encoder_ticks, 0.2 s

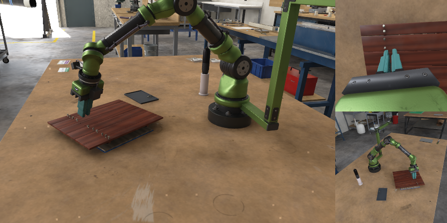R joints -12 42 -10 83 -25 52 -134, 543 -8 73, 22 -24 -95, -73 -68 0, 10. Camera 472 911 459, -22 -89 -40, -97 23 2
1915,2521,1935,2995,1758,2634,527,10

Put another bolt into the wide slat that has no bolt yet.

1896,2513,1865,3009,1795,2693,625,10
